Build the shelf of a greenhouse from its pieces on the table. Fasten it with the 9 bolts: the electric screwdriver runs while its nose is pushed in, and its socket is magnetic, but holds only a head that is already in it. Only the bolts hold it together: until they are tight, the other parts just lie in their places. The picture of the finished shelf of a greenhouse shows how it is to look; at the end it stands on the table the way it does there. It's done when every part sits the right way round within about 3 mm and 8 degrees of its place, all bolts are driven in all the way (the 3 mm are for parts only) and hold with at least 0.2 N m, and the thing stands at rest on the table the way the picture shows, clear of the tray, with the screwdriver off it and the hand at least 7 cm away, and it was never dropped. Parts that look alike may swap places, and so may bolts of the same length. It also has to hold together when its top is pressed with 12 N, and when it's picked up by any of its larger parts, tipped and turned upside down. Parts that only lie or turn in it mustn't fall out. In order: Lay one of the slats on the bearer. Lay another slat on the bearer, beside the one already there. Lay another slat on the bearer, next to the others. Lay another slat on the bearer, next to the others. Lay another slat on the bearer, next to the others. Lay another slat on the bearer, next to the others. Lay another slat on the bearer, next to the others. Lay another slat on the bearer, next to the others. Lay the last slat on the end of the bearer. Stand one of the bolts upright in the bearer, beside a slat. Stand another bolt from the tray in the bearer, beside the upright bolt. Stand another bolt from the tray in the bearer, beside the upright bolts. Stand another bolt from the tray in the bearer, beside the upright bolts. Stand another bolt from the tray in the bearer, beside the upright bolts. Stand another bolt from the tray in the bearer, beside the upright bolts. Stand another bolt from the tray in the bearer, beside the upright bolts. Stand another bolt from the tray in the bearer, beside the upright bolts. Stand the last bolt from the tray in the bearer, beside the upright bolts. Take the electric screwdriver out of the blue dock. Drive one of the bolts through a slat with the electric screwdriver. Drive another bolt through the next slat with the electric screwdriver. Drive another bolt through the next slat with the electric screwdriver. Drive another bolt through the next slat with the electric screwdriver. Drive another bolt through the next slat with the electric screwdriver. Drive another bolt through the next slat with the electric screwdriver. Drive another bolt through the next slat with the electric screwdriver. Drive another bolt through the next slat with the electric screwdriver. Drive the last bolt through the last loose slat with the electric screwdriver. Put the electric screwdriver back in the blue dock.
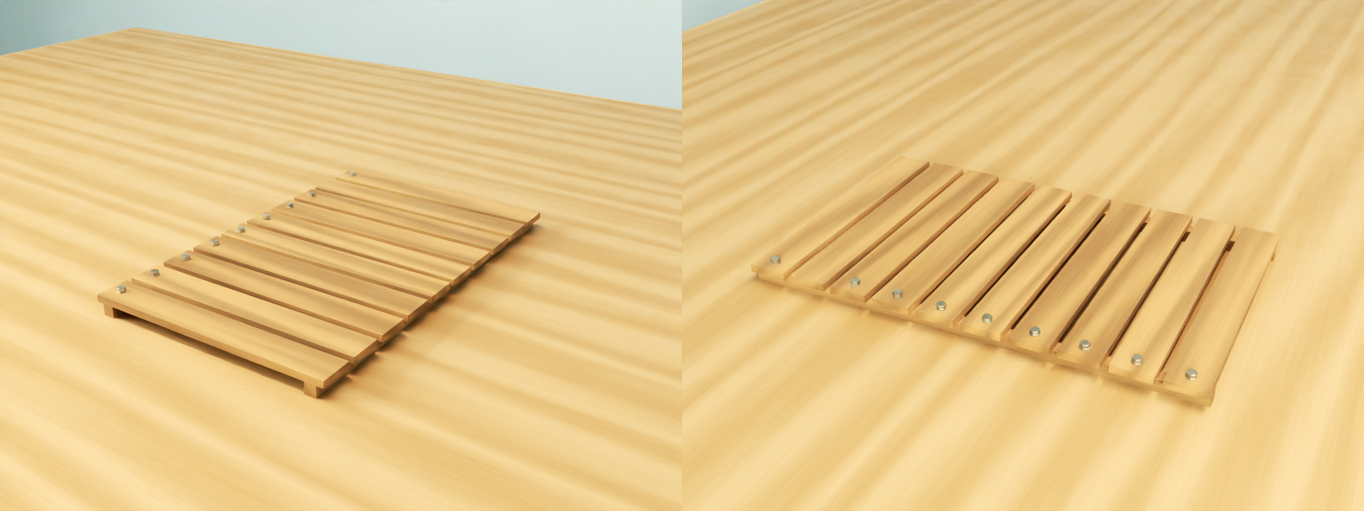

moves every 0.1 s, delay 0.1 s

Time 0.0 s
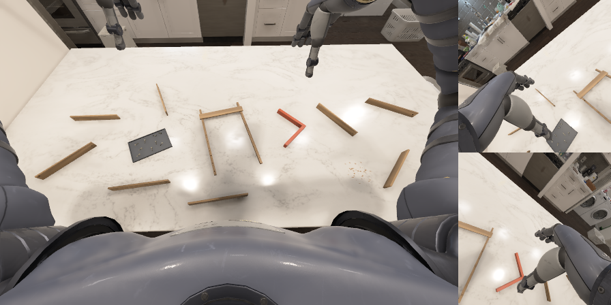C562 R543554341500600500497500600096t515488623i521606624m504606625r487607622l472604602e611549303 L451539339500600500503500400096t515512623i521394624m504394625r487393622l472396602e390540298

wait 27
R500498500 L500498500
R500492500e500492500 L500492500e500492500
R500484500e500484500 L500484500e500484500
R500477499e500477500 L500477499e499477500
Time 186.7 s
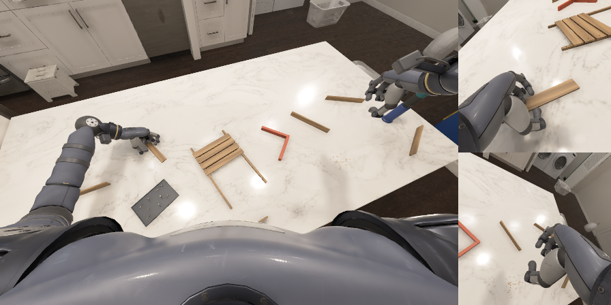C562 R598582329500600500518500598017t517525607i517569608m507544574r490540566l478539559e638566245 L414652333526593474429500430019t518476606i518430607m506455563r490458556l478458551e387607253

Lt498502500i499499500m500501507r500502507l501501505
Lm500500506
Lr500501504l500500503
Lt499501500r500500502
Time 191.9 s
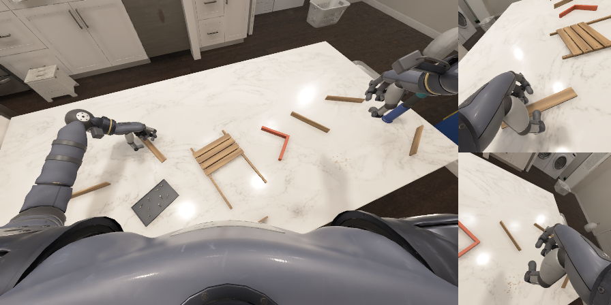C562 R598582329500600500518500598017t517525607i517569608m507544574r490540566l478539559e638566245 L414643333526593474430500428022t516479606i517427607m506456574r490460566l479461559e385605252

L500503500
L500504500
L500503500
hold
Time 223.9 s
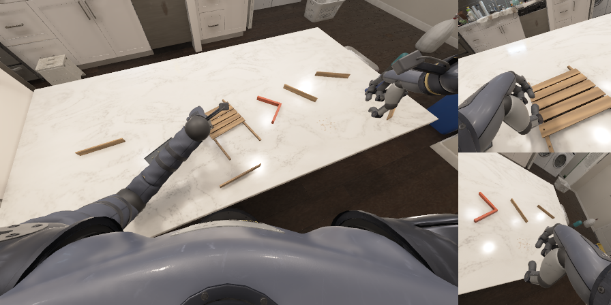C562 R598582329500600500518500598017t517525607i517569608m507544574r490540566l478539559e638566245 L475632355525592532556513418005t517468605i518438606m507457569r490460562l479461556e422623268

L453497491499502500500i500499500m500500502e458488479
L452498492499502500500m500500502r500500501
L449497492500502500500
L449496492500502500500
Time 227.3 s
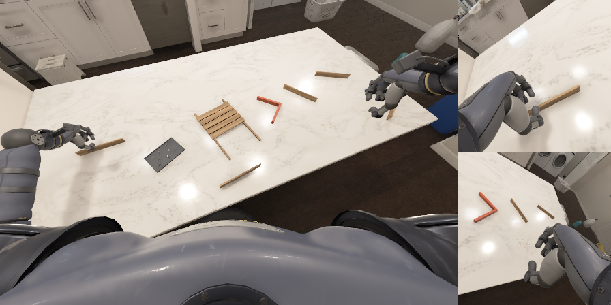C562 R598582329500600500518500598017t517525607i517569608m507544574r490540566l478539559e638566245 L359639332513599505540500408010t517470606i518435608m507456574r490460566l479461560e380601230

hold
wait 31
L501503500
L502508500500501500500
L502514500
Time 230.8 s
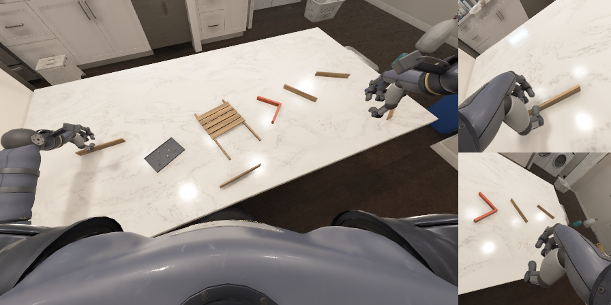C562 R598582329500600500518500598017t517525607i517569608m507544574r490540566l478539559e638566245 L359640332513599505540500408010t517470606i518435608m507456574r490460566l479461560e380601230

L501518501
L501518501
L500515500
L499510500t500499500i500501500
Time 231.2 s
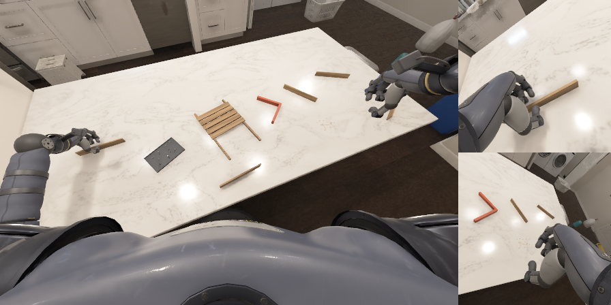C562 R598582329500600500518500598017t517525607i517569608m507544574r490540566l478539559e638566245 L360646333513599505539500408010t517470606i518435608m507456574r490460566l479461560e382603230

L498504502t501496499i501504499m500500498r500500498l500500498
L498500504i501504498m500500497r500500497l500500497
L498499504t501496498i501504498m500500497
L498500504t500497499m500500497r500500497l501500497
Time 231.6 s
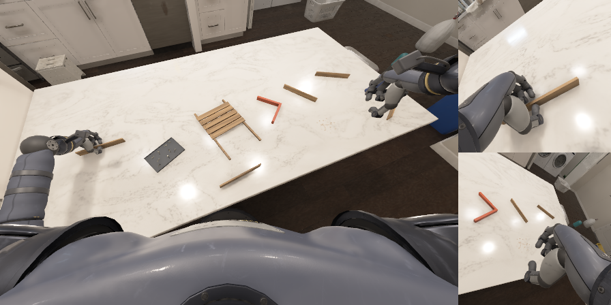C562 R598582329500600500518500598017t517525607i517569608m507544574r490540566l478539559e638566245 L359649333513599505539500408005t518467606i518438607m507456573r490459564l479461558e382604231

L499500503i500502500m500500497r500500497
L499500503501500499500i500501500r500500498
L499501503501500497500t500502501i499498501m500500501r500500501l500500501
L499503502502500495500t500508503i499493502m500500504r500500504
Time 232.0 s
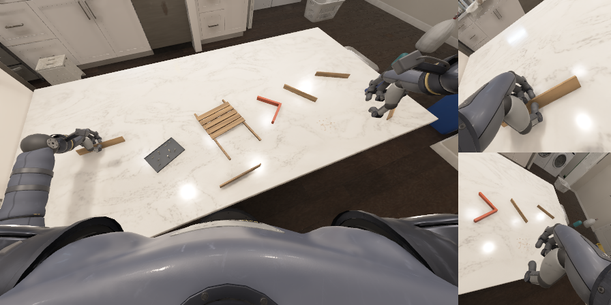C562 R598582329500600500518500598017t517525607i517569608m507544574r490540566l478539559e638566245 L359649335513599506539500408001t518464605i519441606m507456569r491460561l479461555e382604232

L499504502503500493500t499509502i498492502m500500502
L498504502504500491500t499508501i499492501m499500502l500500502
L498504501504500490500t499507501i499494500m499500502r499500502
L498506500504500491500t499506500i499495500l500500503
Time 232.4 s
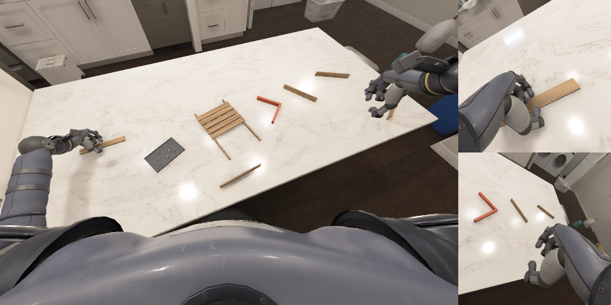C562 R598582329500600500518500598017t517525607i517569608m507544574r490540566l478539559e638566245 L358650336523597510539500408014t517473607i517433608m506456572r491460565l479461557e383605234

L499506500504500492500r500500501
L500504500503500494500
L500502500
hold
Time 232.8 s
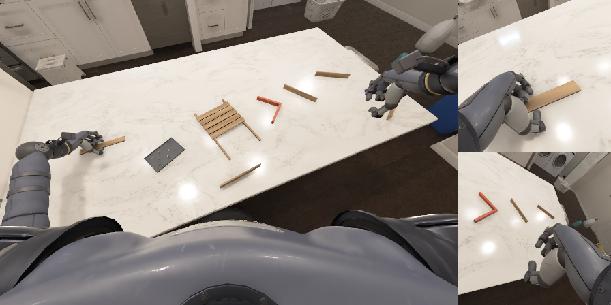C562 R598582329500600500518500598017t517525607i517569608m507544574r490540566l478539559e638566245 L358652336535593515539501408022t516479606i517428608m506456574r490460566l479461560e384606235

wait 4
Lt501500500
Lt501495500i501505500
hold
Lt500490500i501510500
Lt500491500i500505500
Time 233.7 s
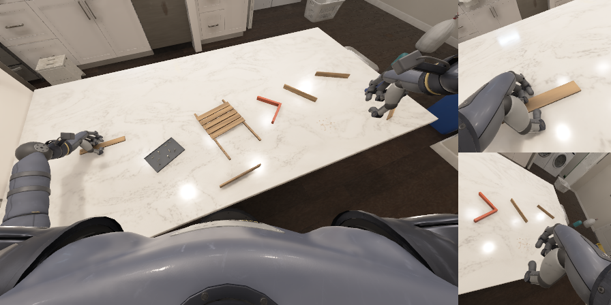C562 R598582329500600500518500598017t517525607i517569608m507544574r490540566l478539559e638566245 L358652336535593515539500408017t517476606i517431608m506456574r490460566l479461560e384606235

Li500505500
Lt499503499i500502498l500500499
Lt500502498i501505497m501500498r500500497l500500498
Lt500500498i501506497m501500497l500500497
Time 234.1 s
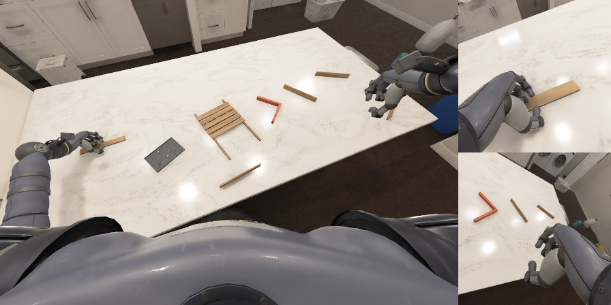C562 R598582329500600500518500598017t517525607i517569608m507544574r490540566l478539559e638566246 L358652337535593515539501408011t517472607i517435608m506456574r490460566l479461560e384606235

Lt500497499m500500497r500500497
L500501499t500495500i501505499m500500497r500500497l501500497
Lt500496499m500500497r500500497
Li501506498m500500497r500500497l500500498
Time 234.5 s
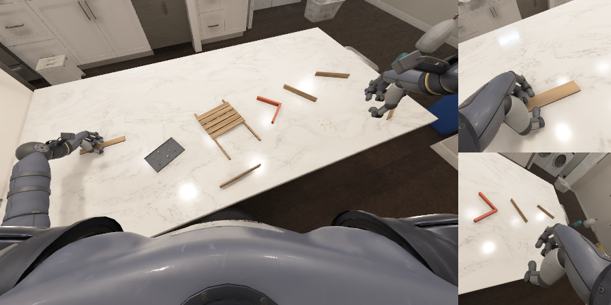C562 R598582329500600500518500598017t517525607i517569608m507544574r490540566l478539559e638566246 L358652337534593515539500408012t517473606i518436608m506456570r490460562l479461556e384606235

L500500500m500500497r500500497l500500498
L500498500m500500497l500500498
L500491501m500500497r500499497l500499498
L501482501m500500497l500499498
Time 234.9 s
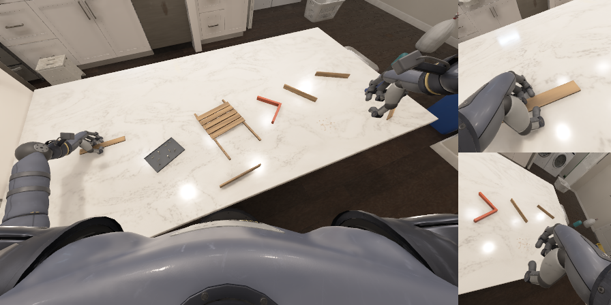C562 R598582329500600500518500598017t517525607i517569608m507544574r490540566l478539559e638566245 L358651336535593515539500408011t518472607i518435608m506456566r490460559l479460553e384606234

L501472500m500499498
L501468500r499499499l500499499
L500473500m500499499
L500483500r499499499
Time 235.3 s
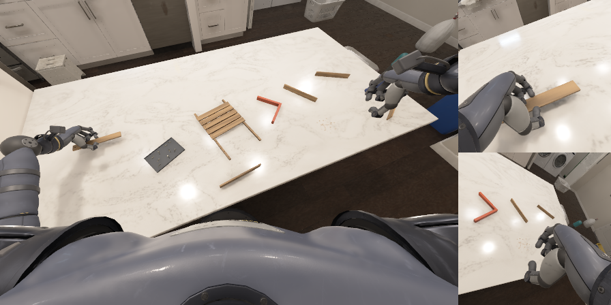C562 R598582329500600500518500598017t517525607i517569608m507544574r490540566l478539559e638566245 L359641336534593515539501408012t518472607i518435608m506455563r490459557l479459551e382603233

L500492500r500498499
Ll500499500
hold
hold
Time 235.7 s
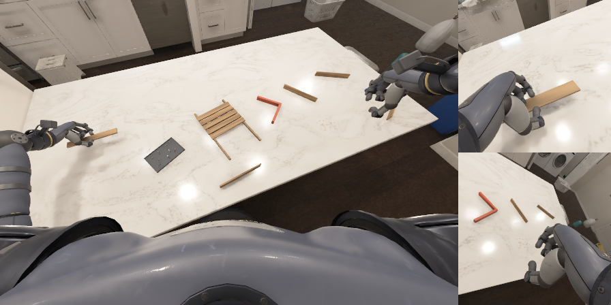C562 R598582329500600500518500598017t517525607i517569608m507544574r490540566l478539559e638566245 L359637336534593515539500408012t518472607i518435608m506455563r490457556l478458551e380602233

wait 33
L502498501
L505497503
L514496507500499500500
L525496510
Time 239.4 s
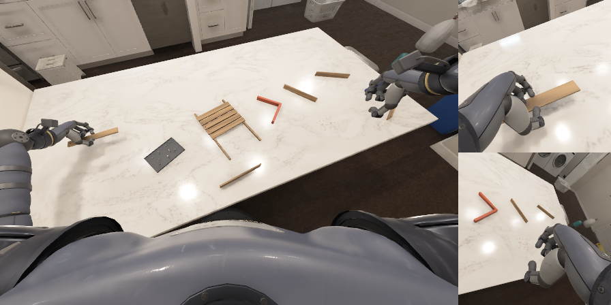C562 R598582329501600500518500598017t517525607i517569608m507544574r490540566l478539559e638566245 L361636338534593515539500408012t518472607i518435608m506455563r490457556l478458551e381602234

L536496514500498500500
L542497517501498500500
L545499519501498500500e513515511
L545500519501498501500
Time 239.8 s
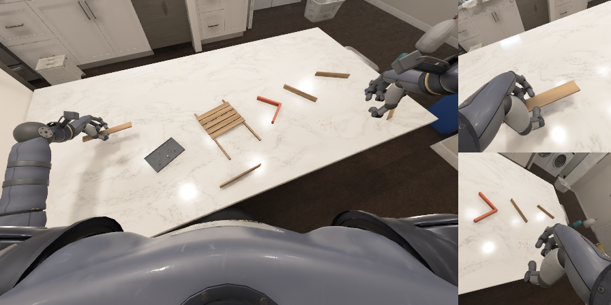C562 R598582329501600500518500598017t517525607i517569608m507544574r490540566l478539559e638566245 L378635345534593516542501409012t518472607i518435608m506455563r490457556l478458551e384606237

L546499520501498500500
L548499520501498500500
L550499520501498500500
L550499520501498500500
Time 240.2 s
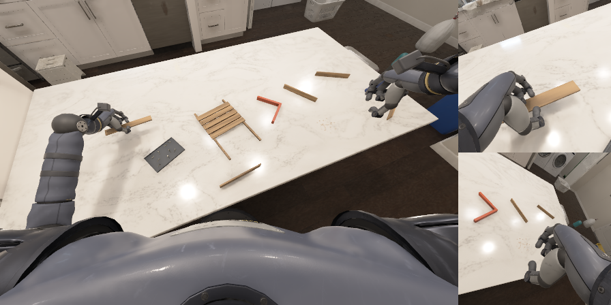C562 R598582329501600500518500598017t517525607i517569608m507544574r490540566l478539559e638566245 L398635354533593519544502410012t518472607i518435608m506455563r490457556l478458551e391612245

L550498520501498500500
L549499520501498501500
L550500518501498501500
L550501515501498500500
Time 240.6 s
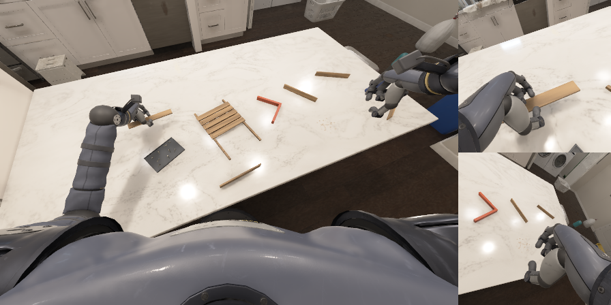C562 R598582329501600500518500598017t517525607i517569608m507544574r490540566l478539559e638566245 L417634361531593521547504412012t518472607i518435608m506455563r490457556l478458551e399617253

L548501509501498500500
L546501503
L548501498501498501500
L552501494
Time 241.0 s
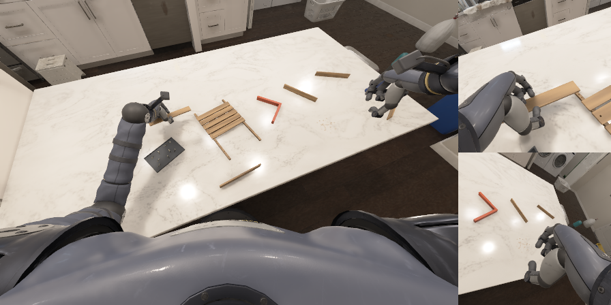C562 R598582329501600500518500598017t517525607i517569608m507544574r490540566l478539559e638566245 L440635364530593523550505413012t518472607i518435608m506455563r490457556l478458551e415623261

L553501490501498500500
L551500487501498500500
L552500487500498500500e524505504
L554499489500498500500e512498513
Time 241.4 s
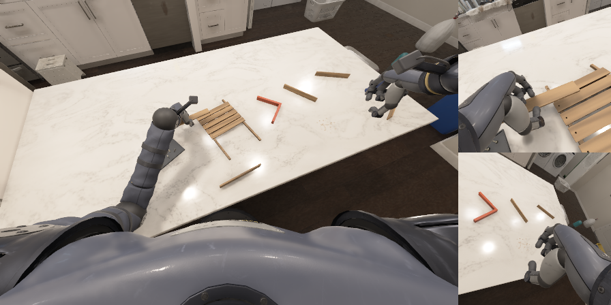C562 R598582329500600500518500598017t517525607i517569608m507544574r490540566l478539559e638566245 L459635360529592525552506415012t518472607i518435608m506455563r490457556l478458551e425627261

L554499491501498501500e505493521
L553500491501498501500e505491525
L552500489500498500500e508490528
L550501488500498500500e516492524
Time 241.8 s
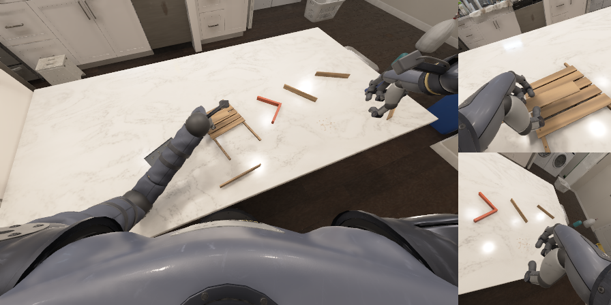C562 R598582329501600500518500598017t517525607i517569608m507544574r490540566l478539559e638566245 L485635356527592527555508417012t518472607i518436608m506455563r490457556l478458551e430624271

L545504491
L539508493500499500500
L528511495
L517514497e511501499
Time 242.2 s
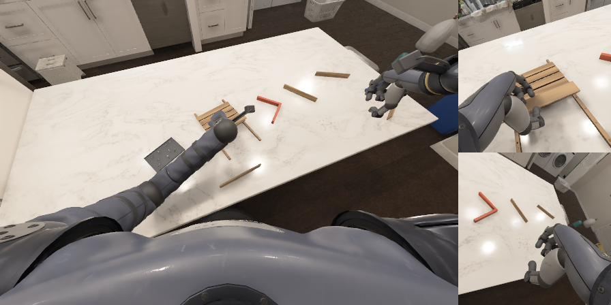C562 R598582329500600500518500598017t517525607i517569608m507544574r490540566l478539559e638566245 L501638353526592528557509418012t518472607i518436608m506455563r490457556l478458551e441624274

L507515499
L502514499
L500510499
L500506500
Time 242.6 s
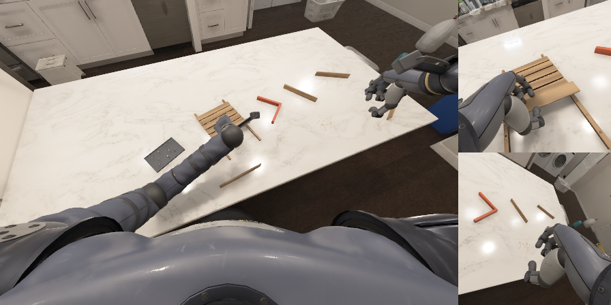C562 R598582329501600500518500598017t517525607i517569608m507544574r490540566l478539559e638566245 L504643352526592528557508418012t518472607i518436608m506455563r490457556l478458551e442624273

hold
L500501500
L500500500500499500500i501506498
hold
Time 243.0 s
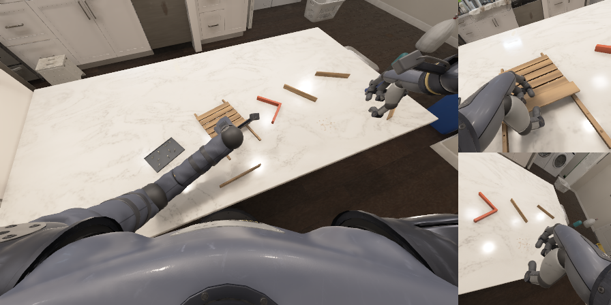C562 R598582329500600500518500598017t517525607i517569608m507544574r490540566l478539559e638566245 L503644352526592528557508418012t518472607i518436608m506455563r490457556l478458551e441624273

hold
hold
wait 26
Lt500497497
hold
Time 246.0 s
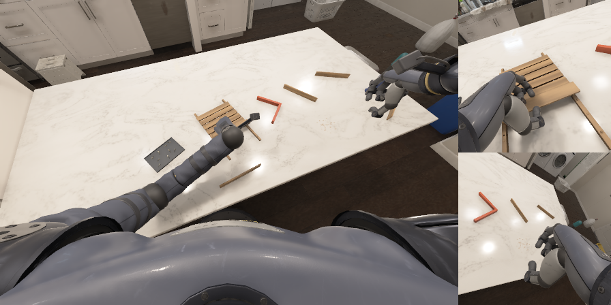C562 R598582329500600500518500598017t517525607i517569608m507544574r490540566l478539559e638566245 L503644353526592528557508418012t518472607i518435609m506455563r490457556l478458551e442624273

hold
Lt499497498
L499502500
L498505501
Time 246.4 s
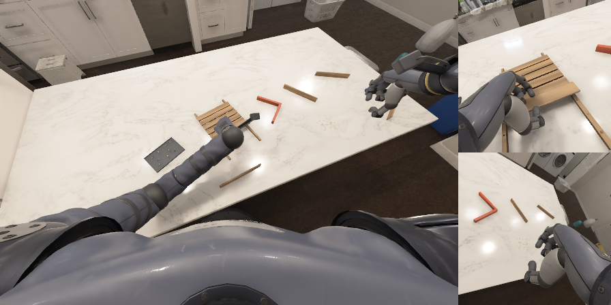C562 R598582329500600500518500598017t517525607i517569608m507544574r490540566l478539559e638566245 L503644353526592528557508418012t518472606i518435609m506455563r490457556l478458551e442624273

L498507501
L499508501
L500507500
L500506500
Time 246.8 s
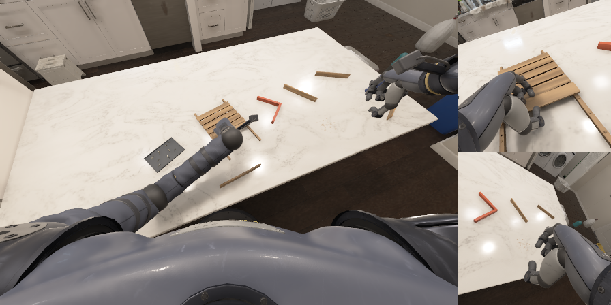C562 R598582329500600500518500598017t517525607i517569608m507544574r490540566l478539559e638566245 L503647353526592528557508419012t518472606i518435609m506455563r490457556l478458551e441625272

hold
L499502500
hold
L500501500
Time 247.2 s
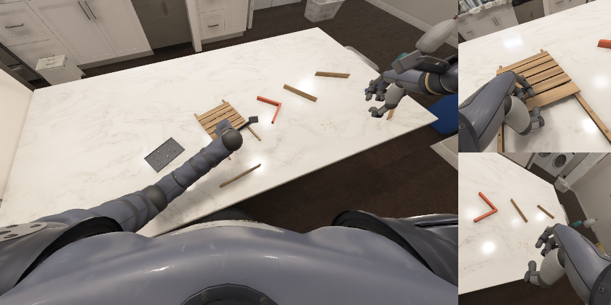C562 R598582329500600500518500598017t517525607i517569608m507544574r490540566l478539559e638566245 L503648353526592528557508418012t518472606i518435609m506455563r490457556l478458551e441625272

hold
hold
hold
hold
hold
hold
hold
hold
hold
hold
hold
hold
hold
hold
hold
Li501507497
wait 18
Lt499498498
hold
hold
hold
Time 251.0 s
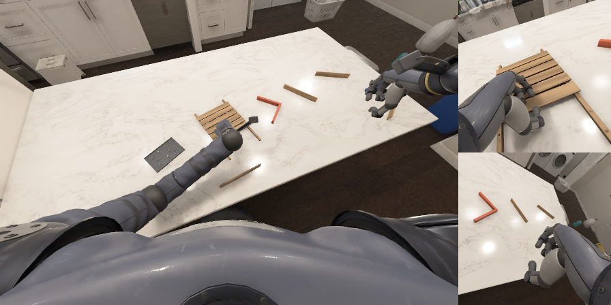C562 R598582329500600500518500598017t517525607i517569608m507544574r490540566l478539559e638566245 L503649353526592528557508418012t518472606i518435609m506455563r490457556l478458551e441625272

L500499500502500501500
L501499499504500502500
L501499499504500502500t500499499i501504498
Lt501500500i500501500
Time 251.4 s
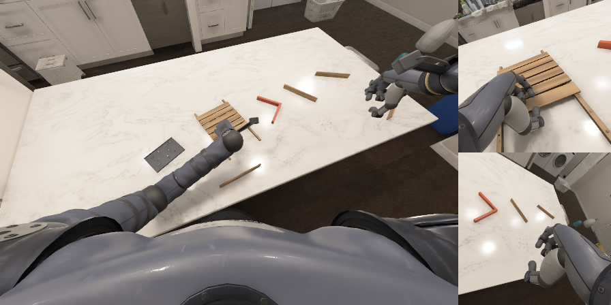C562 R598582329500600500518500598017t517525607i517569608m507544574r490540566l478539559e638566245 L503648353525592530557512419012t517472606i518435609m506455563r490457556l478458551e441625271

Lt500502500i500498500
Lt499503500i499497500
Lt499504500i499494500m500500501
Lt499502500i499496499m500501505r500502504l501502503
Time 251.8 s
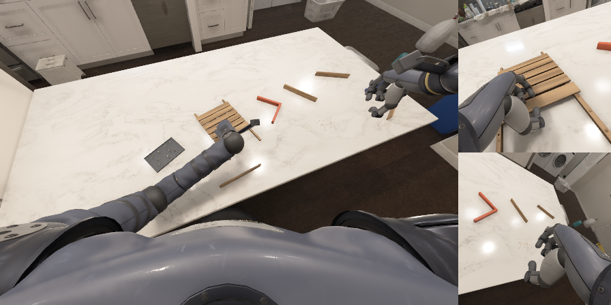C562 R598582329500600500518500598017t517525607i517569608m507544574r490540566l478539559e638566245 L503648353524592532557514419014t518474606i518434609m506455563r490457556l478458551e441625271

Li500498499m500502507r500501503l500501503
Lm500502508r500502507l500501504
L500500501501500501500m500500506r500501504l500501502
L501500502503500503500m500499504r500500504l500501502
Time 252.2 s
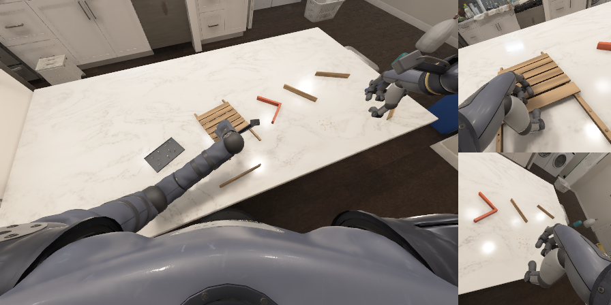C562 R598582329500600500518500598017t517525607i517569608m507544574r490540566l478539559e638566245 L503648353524592532557513419017t517476606i517430608m506457570r490458560l478459554e441625271

L501500503503500503500r500500502l501502503
L501500503m500500501r500500502l501501504
L500500502501500500500r500500502l501501502
L499500501r500500502l500500501
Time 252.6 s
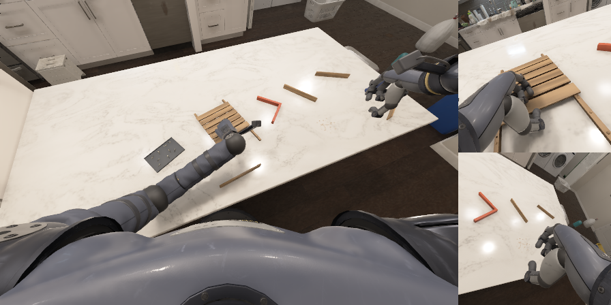C562 R598582329500600500518500598017t517525607i517569608m507544574r490540566l478539559e638566245 L503648354521591535557518420018t517476606i517430608m506456574r490459564l479461558e442625272

L498500500r500501501l500500501
L499500501
hold
hold
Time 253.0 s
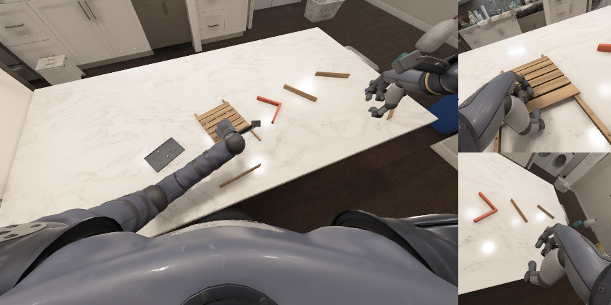C562 R598582329500600500518500598017t517525607i517569608m507544574r490540566l478539559e638566245 L503648355521591535557518420018t517476606i517430608m506456574r490460566l479461560e442625272

L500498500
L500497499e498498503
L499494498499500499500
L498490498497500498500
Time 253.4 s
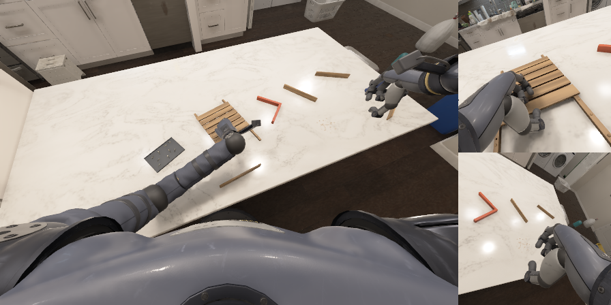C562 R598582329500600500518500598017t517525607i517569608m507544574r490540566l478539559e638566245 L503648354521591535557518420018t517476606i517430608m506456574r490460566l479461560e441624272

L498490498496500498500
hold
hold
L499500500
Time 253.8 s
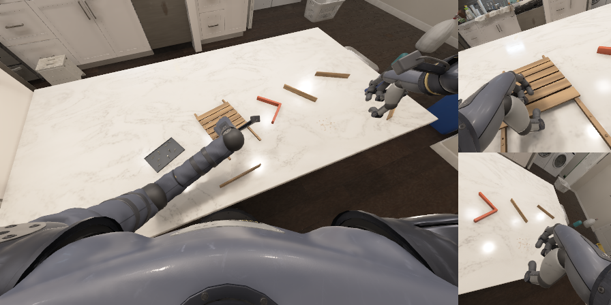C562 R598582329500600500518500598017t517525607i517569608m507544574r490540566l478539559e638566245 L503645354523592532557514419018t517476606i517430608m506456574r490460566l479461560e441624273

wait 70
L500499500
L500496500
L500491499t501495500i500505500
L501485498500503500500t500498499i500502499l500500499
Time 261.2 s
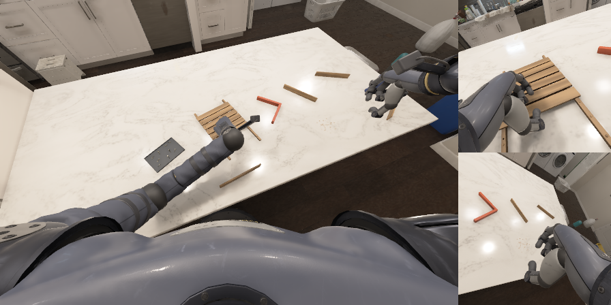C562 R598582329500600500518500598017t517525607i517569608m507544574r490540566l478539559e638566245 L503644354523592532557514419018t517476606i517430608m506456574r490460566l479461560e441624273

L501481497500507500500t501495498i501504498m500500497r500500498l500500498
L501482493499514500500t501495498i501504498r500500497l501500497
L501485488498523501500m500500497r500500497e472495505
L502490483498532502500t500497500i500503500m500500497r500500497l501500497
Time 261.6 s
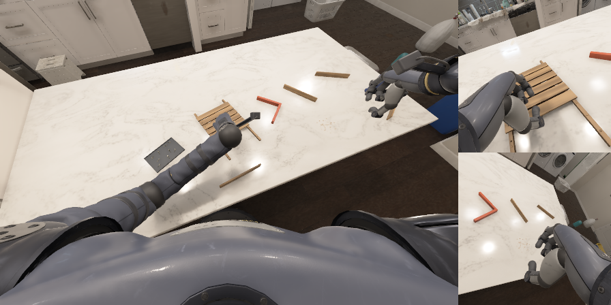C562 R598582329500600500518500598017t517525607i517569608m507544574r490540566l478539559e638566245 L503637352526592529548513413010t517471605i518435606m506456571r490460564l479461558e438623274

L503495480498539502500t500498500i500503500m500500497r500500497
L504499478498543503500t500498500m500500497r500500497l500500498e452481508
L504500477498545503500t500503502i500498502m500500506r500500502l500500502
L505500477498545503500m500500506r500500504
